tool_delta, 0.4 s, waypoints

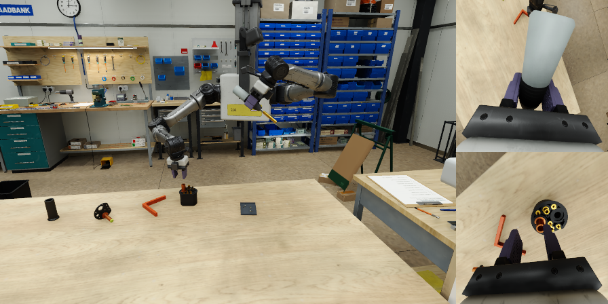R -249 535 1245, 4 98 18, 98 0 -22, 40. L 94 157 1097, -54 82 21, 36 0 93, 37. Base. Camera 689, 0 32 95, 100 1 0

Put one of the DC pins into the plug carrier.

R496507503507489451500 L500500499500500500463 B500500500
